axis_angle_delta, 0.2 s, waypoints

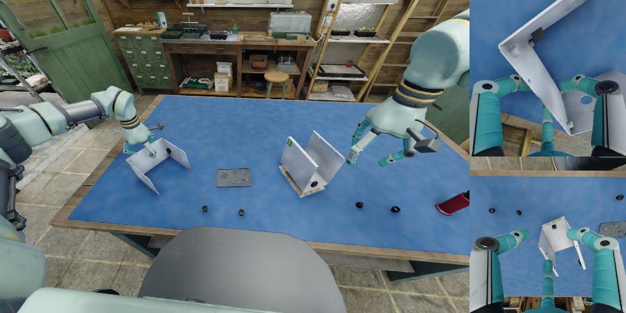R 422 -298 278, 1 -1 -100, 49 87 0, 69, tips 0 -42 146, 37 22 146, -37 22 146. L 552 416 84, 0 0 -100, -52 -85 0, 42, tips 0 28 133, 25 -15 133, -25 -15 133. Base. Head 5 47. Camera 105 7 580, 68 6 -73, 9 -100 0

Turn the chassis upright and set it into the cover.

right position: 0.0 0.0 0.0; gripper: 6.9; thumb: 0.0 0.0 0.0; index: 0.0 0.0 0.0; middle: 0.0 0.0 0.0
left position: 0.0 0.0 0.1; rotation: 0.12 0.97 0.20 0.3; gripper: 2.9; thumb: 0.0 -0.7 0.0; index: -0.7 0.4 0.0; middle: 0.7 0.4 0.0
base: 0.0 0.1 0.0
